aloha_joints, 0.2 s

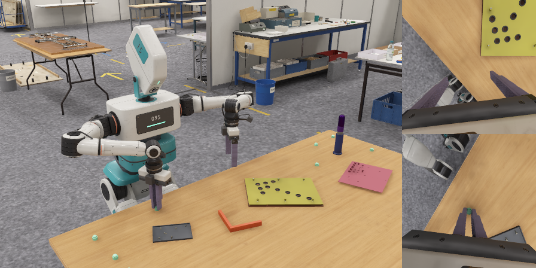R joints 103 44 -105 110 -83 81 -50, 426 -184 22, 0 0 -100, 91 42 0, 14. L joints 96 58 -82 116 -81 101 -61, 400 250 98, 0 0 -100, 87 -50 0, 128. Torso joints 209. Base. Camera 1672 -882 925, -74 56 -38, 61 79 -2
[1.683, 1.004, -1.424, 2.017, -1.411, 1.760, -1.062, 1.00, 1.805, 0.769, -1.836, 1.927, -1.446, 1.421, -0.881, 0.11, 0.209, 0.000, 0.000, 0.000]

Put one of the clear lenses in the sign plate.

[1.682, 1.006, -1.422, 2.013, -1.407, 1.758, -1.066, 1.00, 1.806, 0.769, -1.835, 1.926, -1.443, 1.422, -0.882, 0.00, 0.209, 0.000, 0.000, 0.000]
